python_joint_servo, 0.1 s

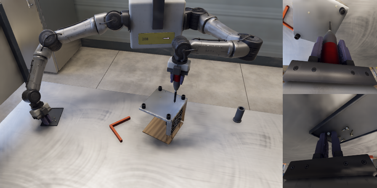R joints 29 79 -69 68 123 -47 -91, 363 -647 21, 19 29 -94, -84 55 0, 12. L joints 89 28 -82 115 91 -97 63, 434 62 333, 0 0 -100, 41 91 0, 34. Torso joints 371. Base. Camera 1281 -154 960, -77 4 -64, 6 100 -1
right.servo_j([0.503, 1.386, -1.200, 1.187, 2.150, -0.827, -1.583])
right.gripper.move(0.012)
left.servo_j([1.547, 0.487, -1.432, 2.005, 1.597, -1.693, 1.100])
left.gripper.move(0.034)
torso.move(0.371)
base.move(0.000, 0.000, 0.000)

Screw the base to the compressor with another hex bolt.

right.servo_j([0.502, 1.384, -1.200, 1.184, 2.151, -0.825, -1.586])
right.gripper.move(0.011)
left.servo_j([1.544, 0.490, -1.433, 2.010, 1.593, -1.691, 1.101])
left.gripper.move(0.000)
